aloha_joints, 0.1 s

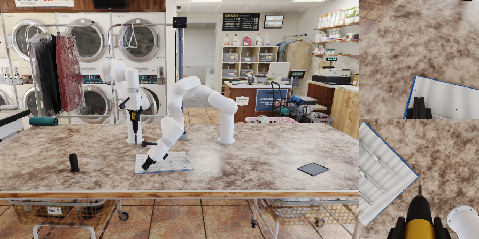R joints 41 -54 -22 152 -17 79 65, 295 -279 247, 0 2 -100, -57 -82 -1, 35. L joints -90 -62 124 98 119 45 -97, 527 -186 39, 27 -65 -71, -92 -38 0, 0. Camera 1715 -6 627, -96 0 -27, 0 100 0
[-1.568, -1.080, 2.164, 1.715, 2.085, 0.792, -1.689, 0.00, 0.709, -0.935, -0.375, 2.658, -0.293, 1.385, 1.142, 0.40]

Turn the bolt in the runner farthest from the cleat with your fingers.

[-1.638, -1.091, 2.161, 1.686, 2.036, 0.949, -1.801, 0.00, 0.709, -0.935, -0.374, 2.655, -0.292, 1.388, 1.142, 0.00]
